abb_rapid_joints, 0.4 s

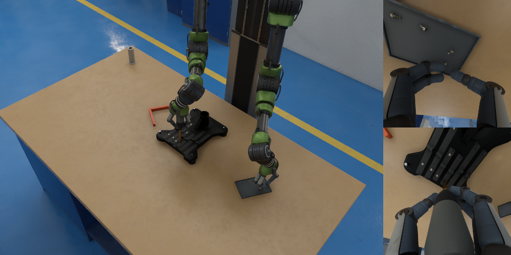R joints -39 15 85 -37 -99 -97, 481 34 168, -6 3 -100, -63 77 6, 19, tips 0 -23 144, 12 13 146, -12 13 146. L joints 32 5 72 -31 -94 -43, 385 482 20, 15 13 -98, -95 30 -11, 8, tips 0 13 129, 12 -12 131, -12 -12 131. Torso joints 748. Base. Camera 1298 857 1330, -52 -48 -71, -69 72 2
T_ROB_R: MoveAbsJ [-39.4,14.7,84.8,-37.2,-98.6,-96.8], vmax, fine, tool0;
T_ROB_R: g_MoveTo 19.1;
T_ROB_R: Set_thumb [0.0,-23.1,144.4];
T_ROB_R: Set_index [11.5,13.1,145.8];
T_ROB_R: Set_middle [-11.5,13.2,146.5];
T_ROB_L: MoveAbsJ [32.0,4.9,72.4,-30.8,-94.2,-43.0], vmax, fine, tool0;
T_ROB_L: g_MoveTo 8.4;
T_ROB_L: Set_thumb [0.0,13.3,129.2];
T_ROB_L: Set_index [11.5,-12.3,130.6];
T_ROB_L: Set_middle [-11.5,-12.1,130.5];
Set_torso [747.6];
Set_base [0.0,0.0,0.0];

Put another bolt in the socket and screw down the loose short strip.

T_ROB_R: MoveAbsJ [-39.4,14.7,84.1,-37.1,-98.1,-96.3], vmax, fine, tool0;
T_ROB_R: g_MoveTo 4.0;
T_ROB_R: Set_thumb [0.0,0.0,135.3];
T_ROB_R: Set_index [11.5,-3.9,137.8];
T_ROB_R: Set_middle [-11.5,-7.5,136.7];
T_ROB_L: g_MoveTo 8.5;
T_ROB_L: Set_thumb [0.0,13.4,129.2];
T_ROB_L: Set_index [11.5,-12.1,130.5];
T_ROB_L: Set_middle [-11.5,-12.3,130.3];
